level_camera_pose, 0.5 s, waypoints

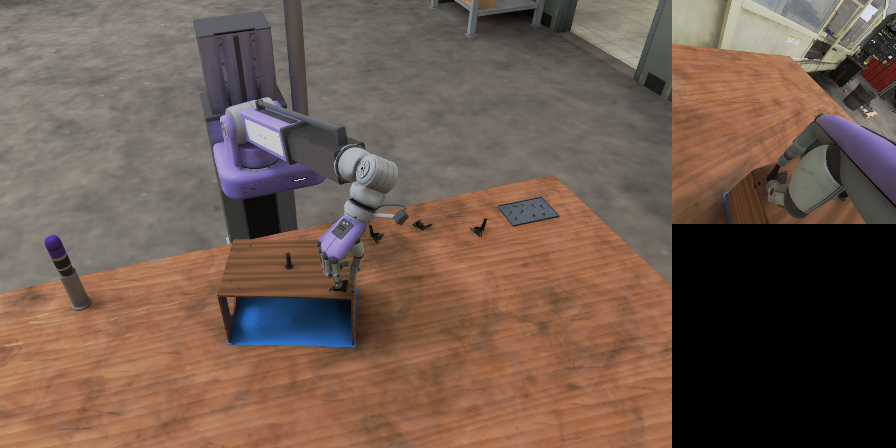R -5 833 820, 5 100 -6, -79 0 -61, 7, tips 15 29 122, 15 66 123, 6 36 87, -9 31 78, -18 32 70. Base. Camera 1031, -2 64 77, 100 3 0
R499708455505600494421500439007t500500500i500500500m500500500r500500500l500500500 B500500500

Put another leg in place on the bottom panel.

R502702459505600495425500433007r500499499
